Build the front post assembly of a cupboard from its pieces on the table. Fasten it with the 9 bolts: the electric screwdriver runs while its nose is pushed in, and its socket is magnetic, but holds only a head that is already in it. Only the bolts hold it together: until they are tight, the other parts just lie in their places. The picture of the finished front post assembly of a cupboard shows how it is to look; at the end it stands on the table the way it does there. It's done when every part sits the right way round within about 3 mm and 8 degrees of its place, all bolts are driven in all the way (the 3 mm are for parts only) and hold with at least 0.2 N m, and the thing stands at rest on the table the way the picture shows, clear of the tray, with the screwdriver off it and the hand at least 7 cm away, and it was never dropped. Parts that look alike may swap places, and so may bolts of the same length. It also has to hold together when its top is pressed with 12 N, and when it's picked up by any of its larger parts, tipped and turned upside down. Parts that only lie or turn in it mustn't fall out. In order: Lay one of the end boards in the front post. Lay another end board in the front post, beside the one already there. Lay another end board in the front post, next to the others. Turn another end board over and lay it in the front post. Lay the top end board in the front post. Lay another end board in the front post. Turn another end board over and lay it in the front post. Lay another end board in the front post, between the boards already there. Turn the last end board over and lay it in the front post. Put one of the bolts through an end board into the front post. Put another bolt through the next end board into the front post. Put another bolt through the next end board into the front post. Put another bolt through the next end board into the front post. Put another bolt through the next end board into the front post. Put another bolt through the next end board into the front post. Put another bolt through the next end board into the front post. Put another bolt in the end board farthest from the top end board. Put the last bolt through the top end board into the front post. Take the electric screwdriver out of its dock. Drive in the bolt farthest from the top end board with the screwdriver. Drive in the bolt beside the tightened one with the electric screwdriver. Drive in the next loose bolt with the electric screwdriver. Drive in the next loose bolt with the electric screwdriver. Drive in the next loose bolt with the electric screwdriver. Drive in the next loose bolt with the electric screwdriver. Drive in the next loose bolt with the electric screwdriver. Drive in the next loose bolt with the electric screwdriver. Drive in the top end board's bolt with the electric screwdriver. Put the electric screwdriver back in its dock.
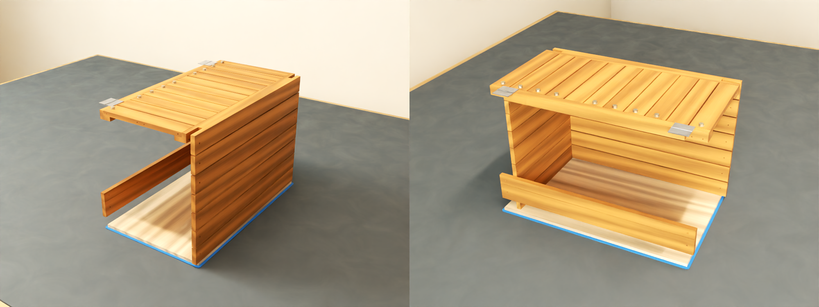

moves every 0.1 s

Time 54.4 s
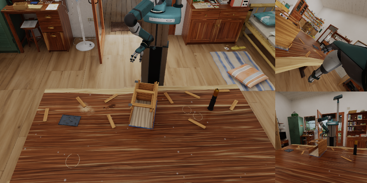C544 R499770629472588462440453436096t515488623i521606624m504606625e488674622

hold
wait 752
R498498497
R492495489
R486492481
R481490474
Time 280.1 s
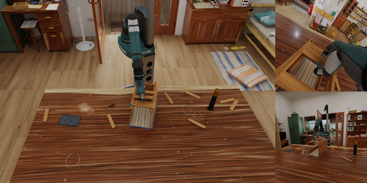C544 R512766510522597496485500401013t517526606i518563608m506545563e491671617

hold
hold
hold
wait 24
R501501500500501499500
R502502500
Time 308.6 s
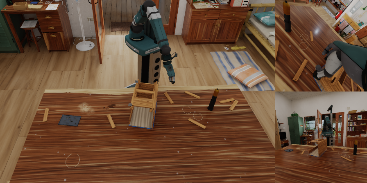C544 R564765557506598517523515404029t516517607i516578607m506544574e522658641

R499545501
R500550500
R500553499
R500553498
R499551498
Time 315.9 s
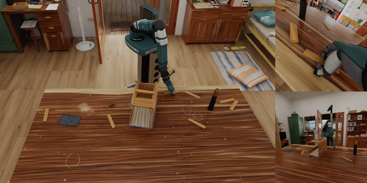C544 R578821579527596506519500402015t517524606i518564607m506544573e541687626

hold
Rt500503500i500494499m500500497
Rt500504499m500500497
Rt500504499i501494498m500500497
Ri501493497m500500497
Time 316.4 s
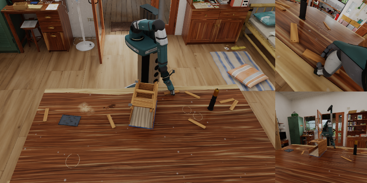C544 R578821580527596506520500402013t517526606i518563608m506544568e541687626

Rm500500497
Rm500500497
Rm500500497
hold
Rm500501498
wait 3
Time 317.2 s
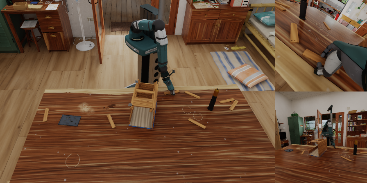C544 R578821580527596506520500402013t517526606i518563608m506545563e541687626

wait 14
Rt499503499
hold
R501500499
R501498500
R501496500
R499492500
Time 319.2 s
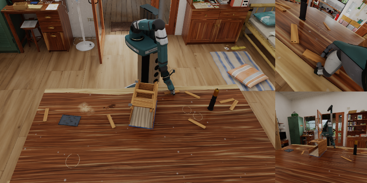C544 R578820580527596506520500402013t517526607i518563608m506545563e541686627

R498487500
R498482498
R495475496500501500500
R491469494500503500500
R486463491500504499500
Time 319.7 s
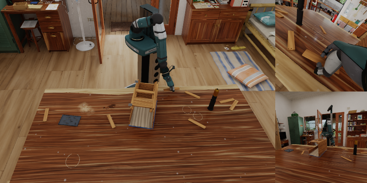C544 R575807578528596505517500401013t517526607i518563608m506545563e537677630

R481460489500506499500
R479458488500506499500
R479456488500506499500
R479456489501506499500
R478457488501506499500
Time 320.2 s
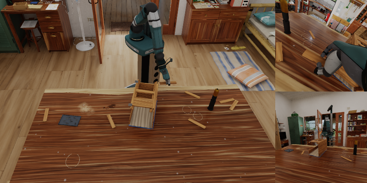C544 R564784572530595501505500400013t517526607i518563608m506545563e525661639

R477456488500506500500
R476456488500506499500
R473458488500507499500
R470463487500508499500
R465469485500510499500t499503497
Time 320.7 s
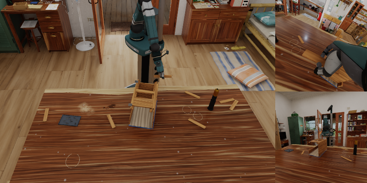C544 R550762565532595497492499400013t517526607i518563608m506545563e514649652

R460476485500511499500
R454486485500512499500
R450494486500513499500
R448498488500513499500
R447499490499513499500
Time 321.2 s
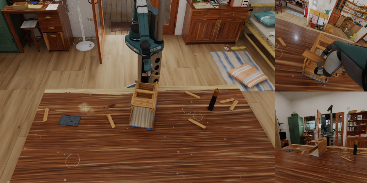C544 R526756559534593489469500405013t517526607i518563608m506545563e506646655

R447499493499513498500
R447500495499513498500
R447500498499513499500
R446501500499513499500
R447502501499513499500
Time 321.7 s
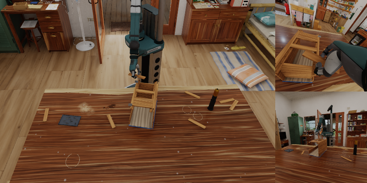C544 R499756557533592480447500415013t517526607i518563608m506545563e498646655

R450502502499512499500
R458501503499510499500
R465500504500509499500
R472500505500507499500
R479500504500505500500
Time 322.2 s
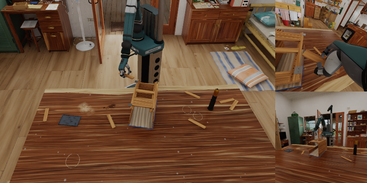C544 R480757559532591473434501425013t517526607i518563608m506545563e493646656

R487500502
R495499501
hold
hold
hold
Ri502492496
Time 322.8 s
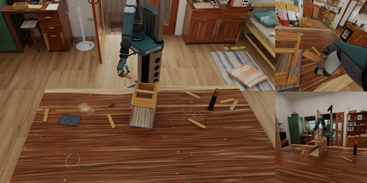C544 R478757560531591473433501426013t517526607i518563608m506545563e492646656

hold
B502500503
R504500499 B510500512
R513500497499497500500 B522501528
R524501494500495500500 B534502548
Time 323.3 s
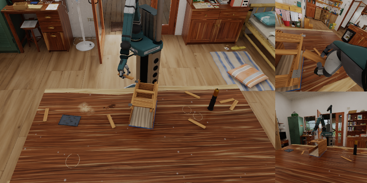C544 R482757554533591474438500421013t517526607i518563608m506545563e490646653

R534501494500493500500 B544503564
R536500496500493500500 B551504573
R530500499500494500500t500502498 B557506580
R522500501500496500500 B560506583
R514501501500497500500 B561506579
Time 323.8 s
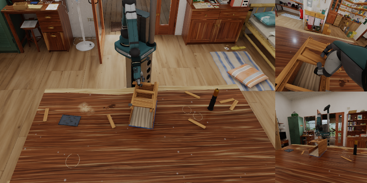C544 R513757534540591488470500405013t517526606i519563608m506545563e486646631

R505500501500499500500 B558506575
R497500500500501499500 B553506568
R491499497500503499500 B545505556
R483499494500504500500 B535504541
R475499490500505500500 B524503525
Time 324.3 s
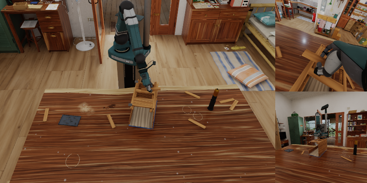C544 R526757521542591496487501401013t517526606i519563608m506545563e482646610

R471499489500507500500 B512503509
R469500489500507500500
R474500493500505501500
R485499496499503501500
R493500497
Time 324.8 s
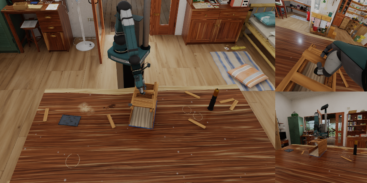C544 R514757515541591492479500402013t517526606i519563608m506545563e478646606

hold
hold
hold
hold
hold
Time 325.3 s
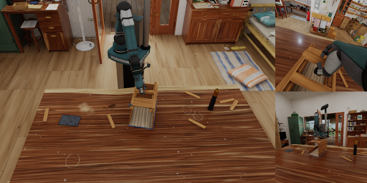C544 R514757515541591492479500402013t517526606i519563608m506545563e478646606

B500500500
R500500500500500500500
hold
hold
hold
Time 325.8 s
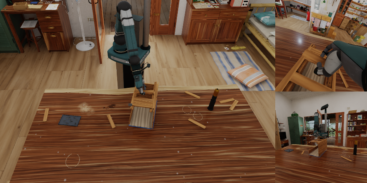C544 R514757515541591492479500402013t517526606i519563608m506545563e478646606

hold
hold
hold
hold
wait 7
Rt500502499
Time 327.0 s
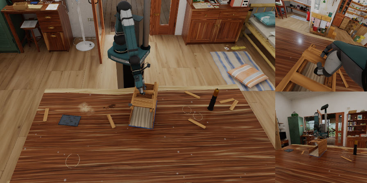C544 R514757515541591492479500402013t517526606i519563608m506545563e478646606

hold
hold
hold
Rt499503498
hold
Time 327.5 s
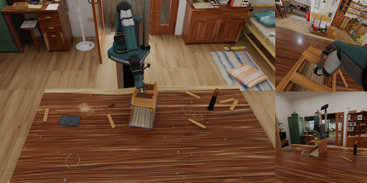C544 R514757515541591492479500402013t517526607i519562608m506545563e478646606

hold
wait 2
R502500499500499500500
R507501494500498501500
R514502489500496502500
R521503484501494503500
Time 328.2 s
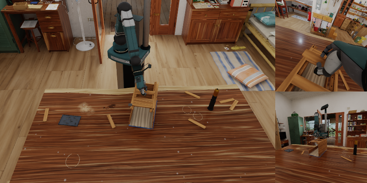C544 R517757513540592493482500402013t517526607i519562608m506545563e479647604

R527503481500492504500
R532504479500491505500
R534504480500491505500
R530502482500492504500
R525501486499493503500
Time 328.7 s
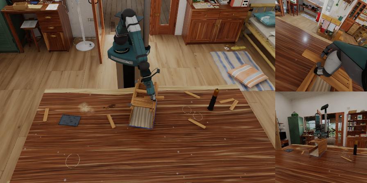C544 R532759502532595500498500400013t517526607i519562608m506545563e486655594

R519501490499495502500
R513501494500497501500
hold
R501500500
hold
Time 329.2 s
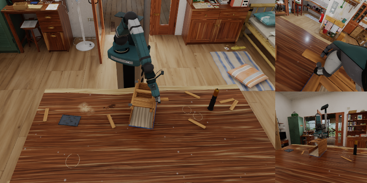C544 R538760499530595501503500400013t517526607i519562608m506545563e489658591

hold
hold
hold
B498500498
R495500498 B489500488
R485499494500502500500 B474501472
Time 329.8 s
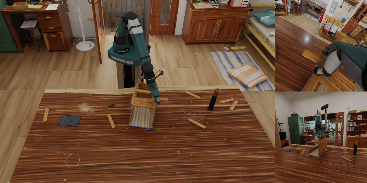C544 R535760498530595501501500400013t517526607i519562608m506545563e488658592

R473498492500505500500 B459501459
R469498494499506500500 B449502451
R472500495499505500500 B446502446
R479500496500503501500 B449502447
R492501498 B457501456
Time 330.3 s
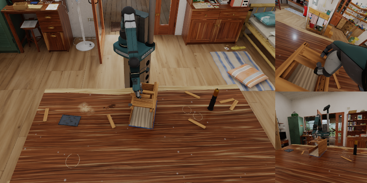C544 R505760511529595492474500403013t517526607i519562608m506545563e485657613

R507500500500499500500i500493497 B470501469
R523501501500496500500 B486500485
R531501500500494500500i501493497
R530501500500495500500
R521500502500497500500
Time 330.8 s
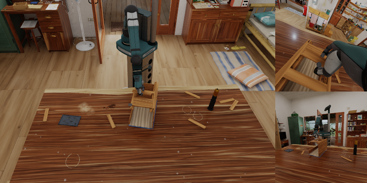C544 R511760516529595493476500403013t517526607i518562608m506545563e490657619

R510499503
R504499501500499500500
R503500500
hold
R502500501
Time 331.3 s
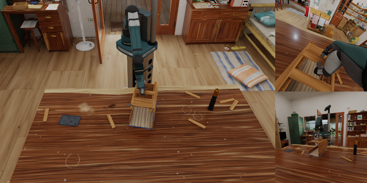C544 R514760517529595493477500403013t517526607i518562608m506545563e491658619

hold
R500500500
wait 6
Rt499503497
hold
hold
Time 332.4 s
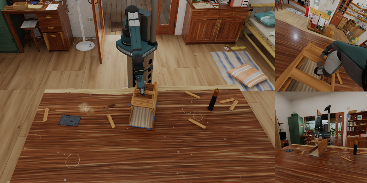C544 R514760517529595493477500403013t517526607i518563608m506545563e491658619

hold
hold
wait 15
R500504500500499501500
R500509499500497502500
R500510499501497503500
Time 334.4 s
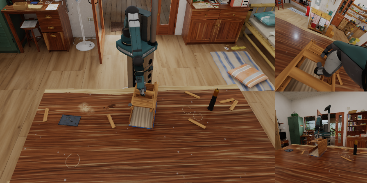C544 R514762516528596494480500402013t517526607i518563608m506545563e491658618

R500508500
R501507500500499501500
R501506500
R500506499
R499507499
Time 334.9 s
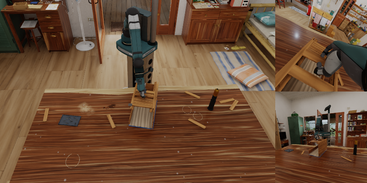C544 R514766516526596495481500402013t517526607i518563608m506545563e492660616

R499506500
R499505500
R499505501
R500506501
hold
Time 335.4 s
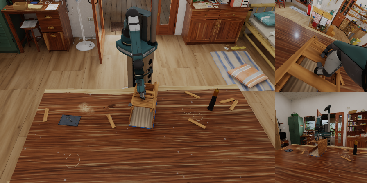C544 R514769516526596495481500402013t517526607i518563608m506545563e492662614

R500501500
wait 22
R499500500500501499500
hold
hold
R500500501t499502498
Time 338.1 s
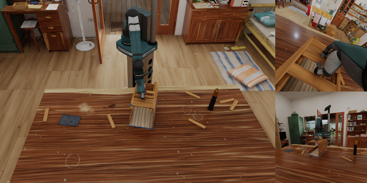C544 R514769516527596494480500402013t517526607i518563608m506545563e492662614

hold
hold
hold
Rt499503498
hold
hold
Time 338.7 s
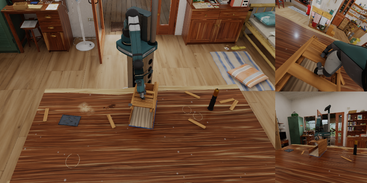C544 R514769516527596494480500402013t517526607i518562608m506545563e492662614

hold
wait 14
R500500500500501499500
hold
R499500500499501499500
hold
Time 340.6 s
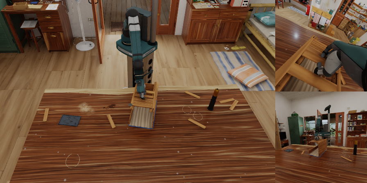C544 R514769516528596494479500402013t517526607i518562608m506545563e492662614

R500500500
hold
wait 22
R501500500
R502500500
Rt500503498
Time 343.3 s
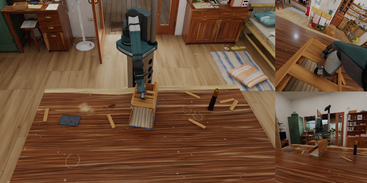C544 R514770516528596493479499402013t517526607i518562608m506545563e492662614

hold
hold
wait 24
Rt500501499i501496498
Rt500501500i500499500
Rt500498500i500502500
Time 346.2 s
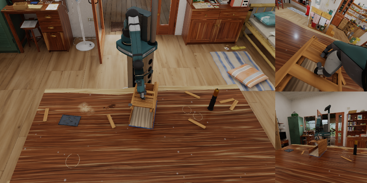C544 R514770516528596493479499402013t517526607i518563609m506545563e492662614

Rt499495501i499504500
Rt499493500i499509499m500499502
Rt500498499m500499506
Ri499504500m500498507
Rt501502499m500499507
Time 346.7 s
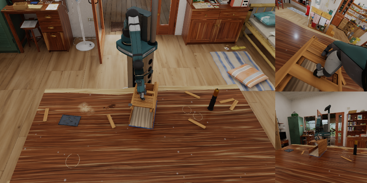C544 R514770516528596493479499402021t516522607i517571608m506543569e492662614

Rm500500505
R500500500t500501500
R500498500t500499500i500501499m500501502
R500492499t500499500
R500487499t500498500i500502500
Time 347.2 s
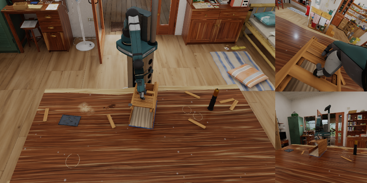C544 R514767516528596493479499402022t517521606i517572607m506544574e492662614

R500486500
R500490501
hold
hold
hold
R500499500
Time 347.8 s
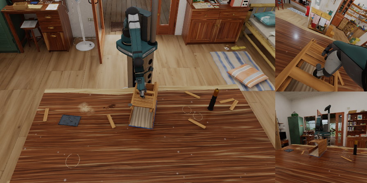C544 R514764516528596493479499402023t517520606i517573608m506544574e492660616

hold
hold
R500500500
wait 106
R501500500500499500500
R509499501500498501500
R519498503501495501500i500501500
R531499504501493502500
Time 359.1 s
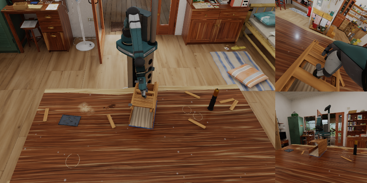C544 R518764516528596495482500402023t517520606i517573608m506544574e493660616

R541499505501491502500t500499500
R546500508502490502500
R548501512502489502500i500501500
R550501513501489502500t499499500
R551500513501489502500t499499500
